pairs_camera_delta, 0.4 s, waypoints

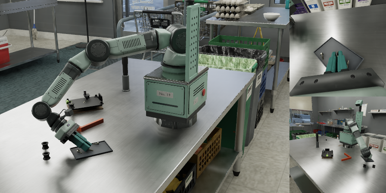R -229 196 1467, 79 62 2, -25 34 -91, 8. Camera 713, -2 -94 -35

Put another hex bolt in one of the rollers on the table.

position x=-9 y=-14 z=-40 rotation rx=+1.8 ry=-4.1 rz=+6.7 grip=-2
